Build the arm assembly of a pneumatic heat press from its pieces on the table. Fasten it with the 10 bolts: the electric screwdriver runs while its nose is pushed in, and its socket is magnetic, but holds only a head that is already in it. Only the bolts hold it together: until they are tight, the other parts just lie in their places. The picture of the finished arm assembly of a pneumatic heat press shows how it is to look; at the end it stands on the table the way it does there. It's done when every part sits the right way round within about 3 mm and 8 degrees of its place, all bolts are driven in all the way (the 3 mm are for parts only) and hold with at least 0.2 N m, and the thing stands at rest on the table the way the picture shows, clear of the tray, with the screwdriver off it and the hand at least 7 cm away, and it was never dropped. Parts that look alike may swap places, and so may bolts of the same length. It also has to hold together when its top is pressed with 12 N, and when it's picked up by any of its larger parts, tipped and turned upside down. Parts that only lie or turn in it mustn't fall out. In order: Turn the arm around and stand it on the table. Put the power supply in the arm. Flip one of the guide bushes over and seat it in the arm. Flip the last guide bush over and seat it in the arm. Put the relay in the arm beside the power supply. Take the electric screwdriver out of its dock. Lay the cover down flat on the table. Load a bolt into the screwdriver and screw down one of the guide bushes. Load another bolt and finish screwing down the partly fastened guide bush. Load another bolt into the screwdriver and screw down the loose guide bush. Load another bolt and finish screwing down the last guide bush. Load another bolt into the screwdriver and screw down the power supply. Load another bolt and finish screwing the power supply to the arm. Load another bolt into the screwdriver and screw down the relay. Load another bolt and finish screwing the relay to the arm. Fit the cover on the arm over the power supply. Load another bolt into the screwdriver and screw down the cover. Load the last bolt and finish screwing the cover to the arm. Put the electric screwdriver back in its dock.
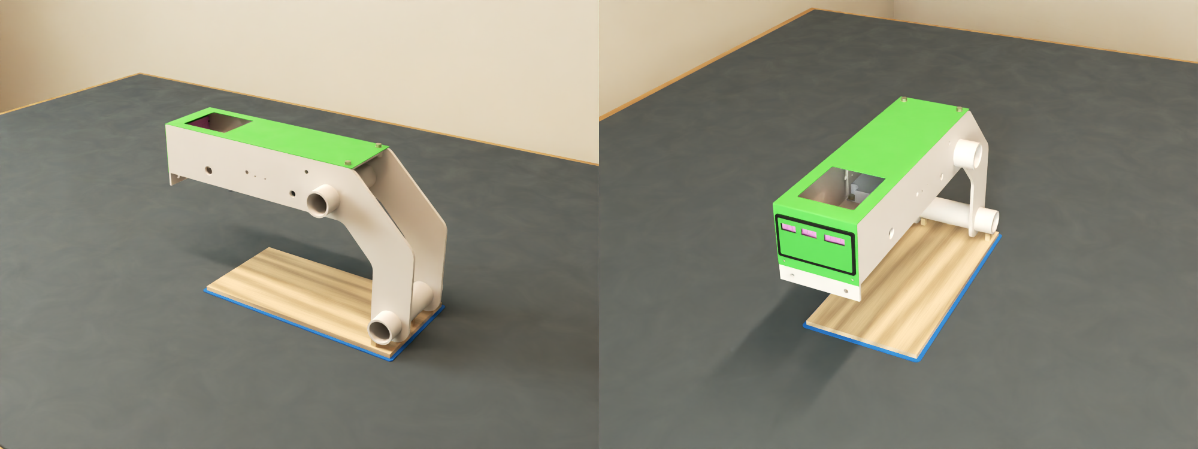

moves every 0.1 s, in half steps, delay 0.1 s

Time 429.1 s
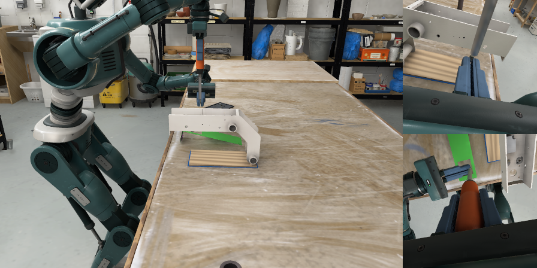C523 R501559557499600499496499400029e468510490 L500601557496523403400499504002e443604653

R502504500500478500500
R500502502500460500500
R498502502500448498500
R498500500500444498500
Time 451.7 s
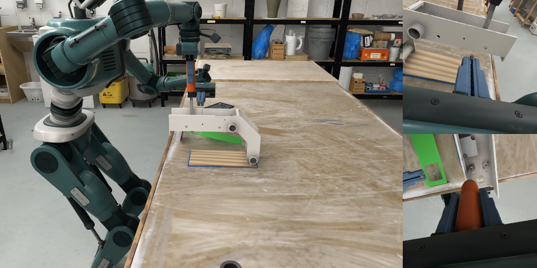C523 R493571530501600499496499400029e460515462 L500600557496523403400499504002e442605651

R500462496
R500438492
R500428494500502502500
R504426502
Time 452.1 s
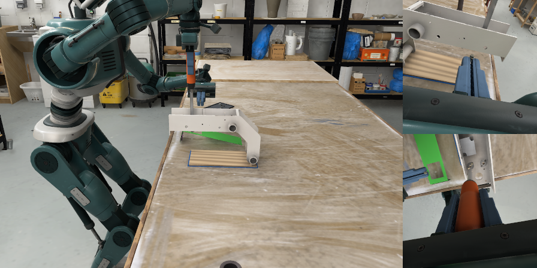C523 R493560528500600500495500400029e458511462 L500600556496523403400499504002e442605651

R510432524
R513444550
R515462572
R517482588
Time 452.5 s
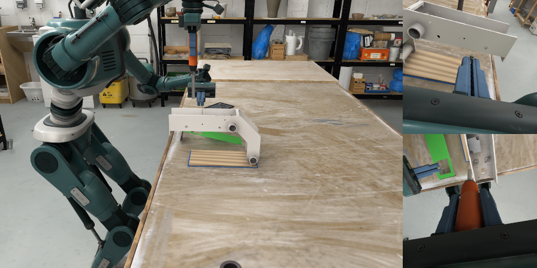C523 R495548538499600499495499400029e460506473 L500600557496523403400499504002e442605651

R517502590e523490584
R513520580
R509532560500500500500
R506538538
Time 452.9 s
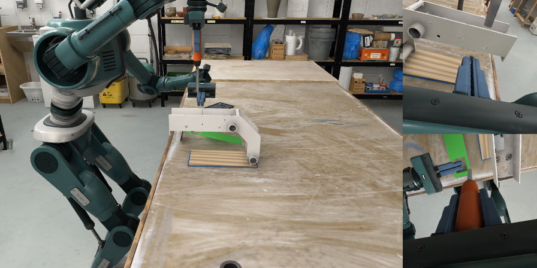C523 R498552554499600499495499400029e465506488 L500600557496523403400499504002e442605651

R504530520
R500520508
R500510502
hold
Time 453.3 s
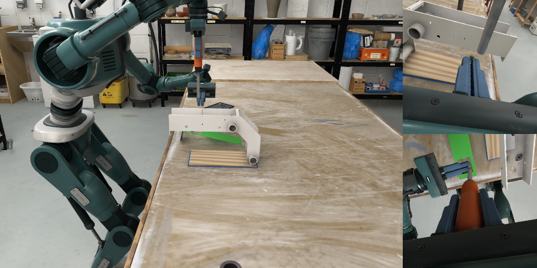C523 R499557557499600499495499400029e467508490 L500600557496523403400499504002e442605651

hold
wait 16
R502500500
R506502498
R508504498
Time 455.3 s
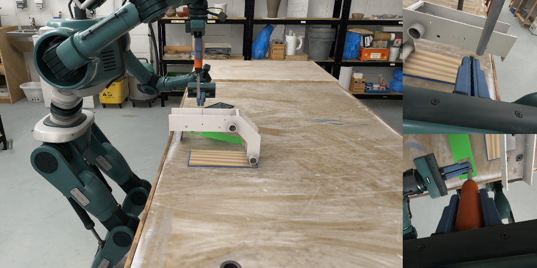C523 R499557557499600499495499400029e467508490 L500600557496523403400499504002e442605651

R510506498
R508506498500494500500
R504506500500488500500
R502504502500472500500
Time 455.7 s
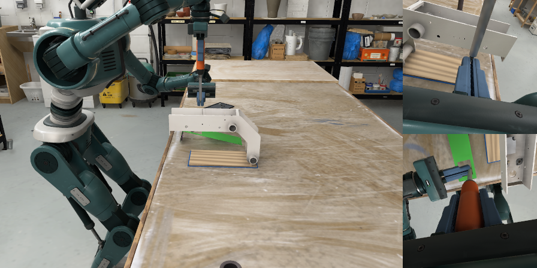C523 R501559556499600499499499400029e468509490 L500600557496523403400499504002e442605651

R500500502500456500500
R500500500500446498500
R498498500500442498500
R500498498500442500500 L498500500
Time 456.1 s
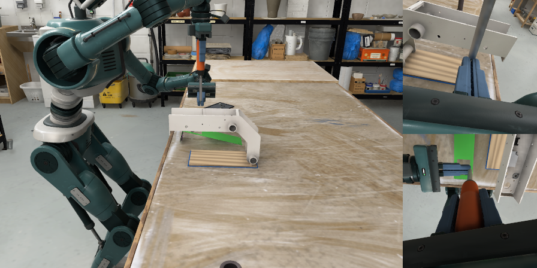C523 R501559557500600499530499404029e468511490 L500600557496523403400499504001e442605651

R502498498500442500500
R502498498502442500500
R502498500500442498500
R502500502500442498500
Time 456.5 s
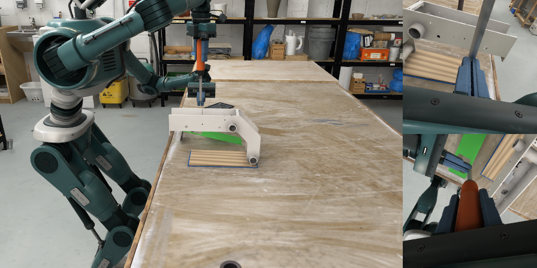C523 R501559557500600499570500429029e470514490 L500600557496523403400499504001e442605651

R500500502500442498500
R500500502502442498500e502504498
R498500500502440498500
R500500500502442498500
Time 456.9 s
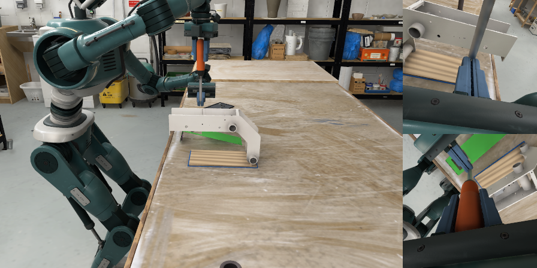C523 R501559557500600499594500465029e471516490 L500600557496524403400499504001e442605651

R500500500502442498500
R502500500502452500500
R500500502500462500500
R500500502500478498500
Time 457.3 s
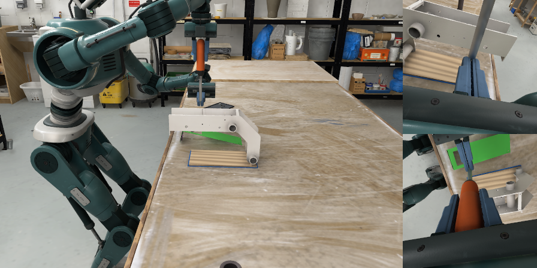C523 R501559557500600499600500500029e472518489 L500600557496524403400499504001e442605651

hold
R502500500502498498500
hold
hold
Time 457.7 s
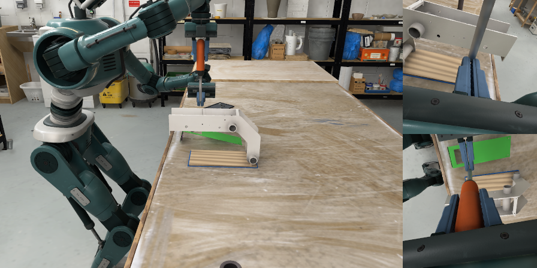C523 R501559557500600499600500504029e472518489 L500600557496524403400499504002e442605651

hold
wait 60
L500500500500500500514
L500500500500500500508
L500500500
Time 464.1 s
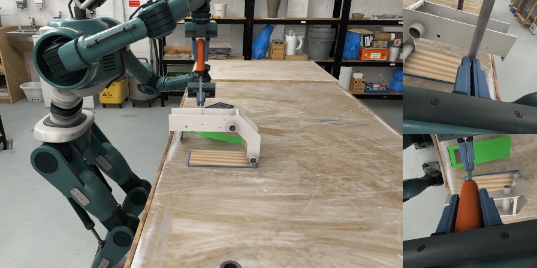C523 R501559557501600499600499504029e472518489 L500600557496524403400499504010e442605651

R498492500500502500500
R498486500500504500500
R498472494500514500500 L500502504
R498462486500526500500 L500504510
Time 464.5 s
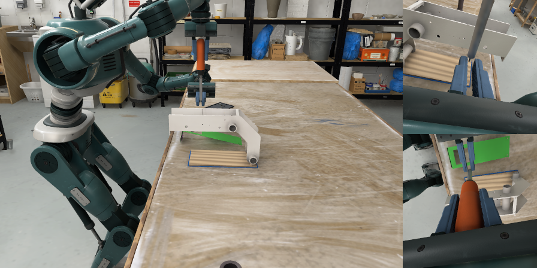C523 R501558557501600500600499502029e471517489 L500600557496524403400499504009e442605651

R498456476500542500500 L500506524502500500500
R496458466500554500500 L502508540506500498500
R494464456500564500500 L505514560514502496500
R491472448500568500500 L507520578522502496500
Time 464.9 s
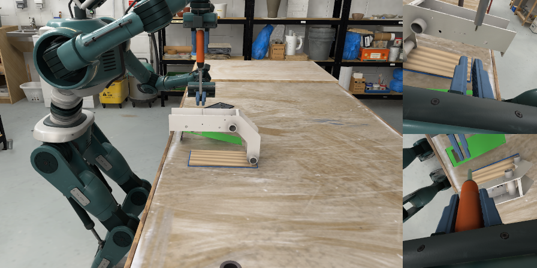C523 R500549551501600500595499469029e468512484 L500602563496527404400500504009e441603656

R491478442500570500500e475478450 L511522594530502494500
R489482440500570500500 L511524602536502492500
R489488438500570500500 L513526608540504492500
R491496438500570500500 L515528606542504492500
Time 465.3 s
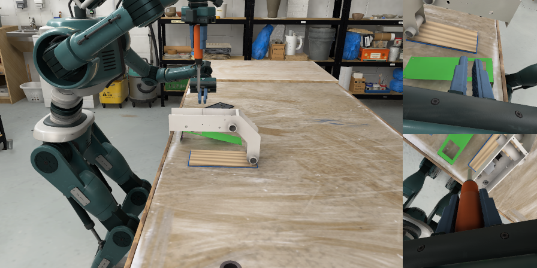C523 R498545539501600499567499426029e462509473 L502607583496548412400503506009e439593667

R491506438500570500500 L515526606542504492500
R489512440500570500500 L515526608542504492500
R491524450500562502500e472502458 L515526608540506494500
R496536460500554500500 L515526608540506494500
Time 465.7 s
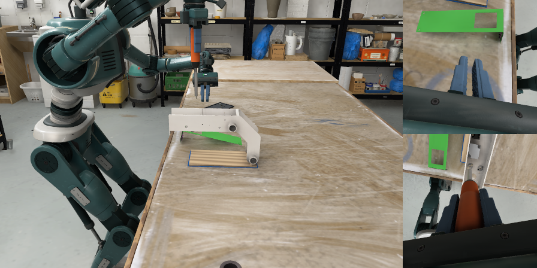C523 R496547527501600499528499404029e458509465 L505611604497570428401506510009e439586673

R498550470500540500500 L517528610540506494500
R498558478500526500500 L517528610542506494500
R498562482500514502500 L517528610542506494500
R500556486 L517528610542506494500
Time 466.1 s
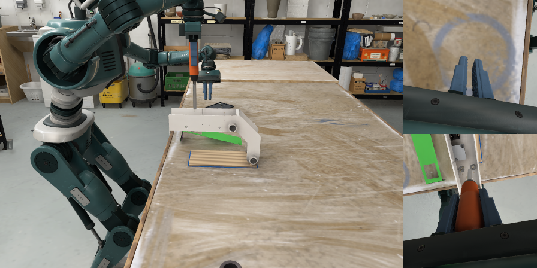C523 R496559520501600499497500400029e455513457 L509618630498589455402506517009e440578678

R498542490 L515532608542508496500
R498526494 L515536606542508496500
R498512498 L515542596538506496500
R500502500 L513548580534506496500
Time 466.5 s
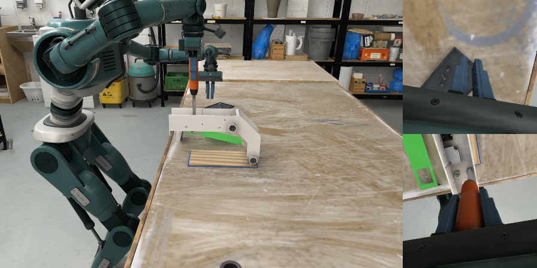C523 R495567518500600500496499400029e455516455 L512624653499599483403503524009e440574679

L509550558526504498500
L506546534518502498500
L504534516510502498500
L502522506
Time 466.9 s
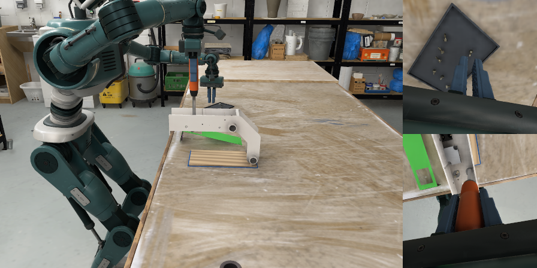C523 R495567518500600499496499400029e455516455 L514634664500600500404500526009e441576678

L500510500
L500504500
L500500500
hold
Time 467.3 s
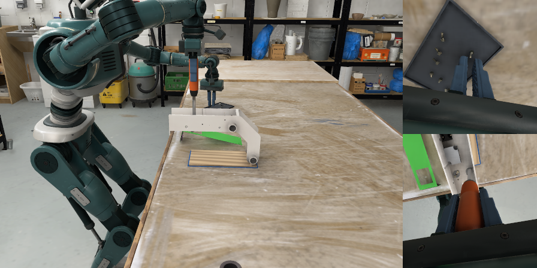C523 R495567518500600499496499400029e455516455 L514636665500600501404500527009e441576678

hold
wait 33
R500500498 L500502500
R500502498
R500506496 L500506500
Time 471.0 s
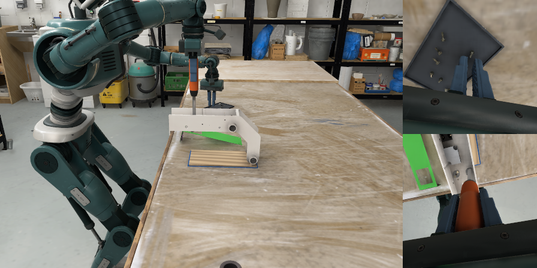C523 R495567517500600499496499400029e455517454 L514636665500600501404500527009e441576678

R500506496 L500508500
R500506498 L500510498
R500504500 L500510498
R500502500 L500510500
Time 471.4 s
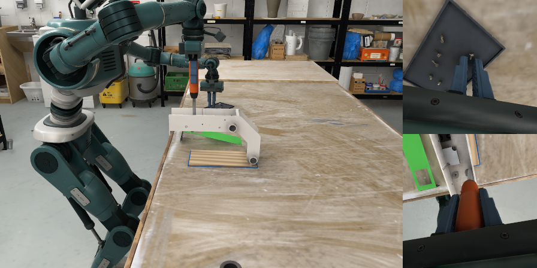C523 R496569517500600499496499400029e455517454 L514638664500600501404500527009e441577677

L500508500
L500506500500502500500
L500506500
R498502500
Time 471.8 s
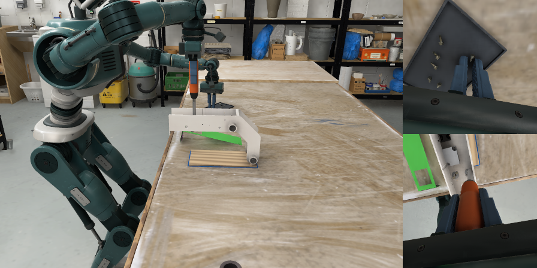C523 R496569517500600499496499400029e455517454 L514639665500600501404500528009e441578677

hold
R500502498
hold
R502502498
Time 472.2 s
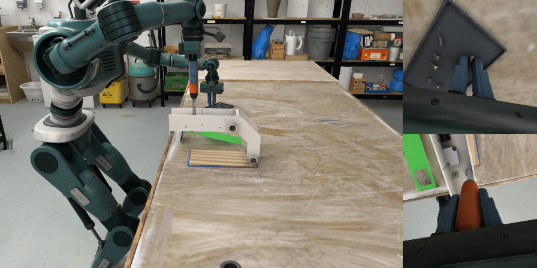C523 R495569517500600500496500400029e455517454 L514639665500600501404500528009e441578677

R502502500498500500500
R502504502
R500504502
hold
